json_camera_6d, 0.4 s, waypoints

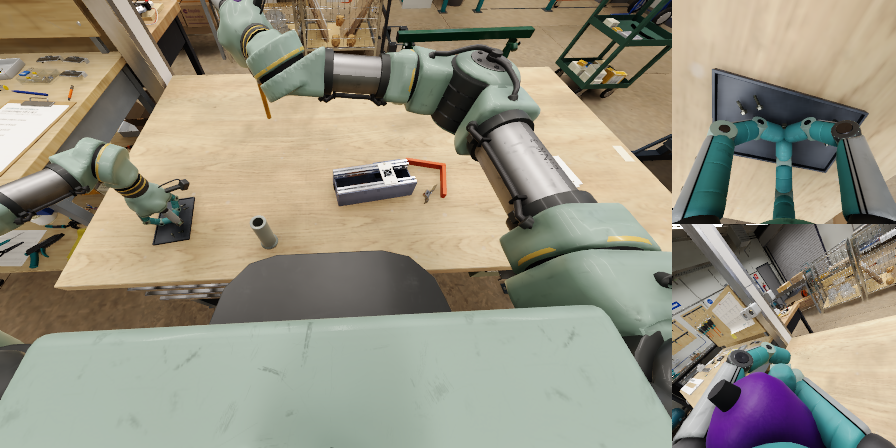R -205 -393 425, -54 -72 44, 39 24 89, 10, tips 0 -1 137, -14 -8 56, 18 -12 84. L -474 -10 661, 0 49 87, 84 47 -26, 0, tips 0 8 131, 7 -4 131, -7 -4 131. Base. Camera 573, 0 -49 -87
{"right": {"position": [-0.205, -0.393, 0.425], "rotation": [0.746, -0.649, -0.148, 0.390, 0.245, 0.888], "gripper": 0.010, "thumb": [0.000, -0.001, 0.137], "index": [-0.014, -0.008, 0.056], "middle": [0.018, -0.012, 0.084]}, "left": {"position": [-0.474, -0.010, 0.661], "rotation": [0.538, -0.733, 0.415, 0.843, 0.471, -0.261], "gripper": 0.000, "thumb": [0.000, 0.008, 0.131], "index": [0.007, -0.004, 0.131], "middle": [-0.007, -0.004, 0.131]}, "base": [0.000, 0.000, 0.000]}

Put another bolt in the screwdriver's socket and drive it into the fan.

{"right": {"position": [-0.206, -0.393, 0.425], "rotation": [0.744, -0.652, -0.148, 0.394, 0.249, 0.885], "gripper": 0.000, "thumb": [0.000, 0.001, 0.136], "index": [0.013, 0.012, 0.019], "middle": [-0.021, 0.000, 0.022]}, "left": {"position": [-0.471, -0.024, 0.640], "rotation": [0.538, -0.743, 0.399, 0.843, 0.466, -0.270], "gripper": 0.000, "thumb": [0.000, 0.007, 0.131], "index": [0.004, -0.003, 0.130], "middle": [-0.004, -0.002, 0.129]}, "base": [0.000, 0.000, 0.000]}
